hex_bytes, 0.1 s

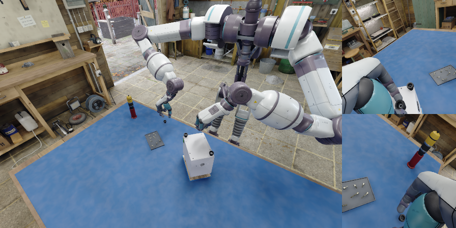R -72 722 860, 17 98 -13, -87 21 44, 19, tips 21 31 153, 23 85 155, 9 55 92. L 134 582 587, -11 97 21, 90 1 44, 7, tips 22 -38 153, 24 -76 155, 9 -56 78. Base. Camera 843, -3 64 77, 100 5 0

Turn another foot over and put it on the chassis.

7748958927637E97FFD7E80080080080080080080080080082B82F8617A073E814FFF800800800800800800800800800800800800
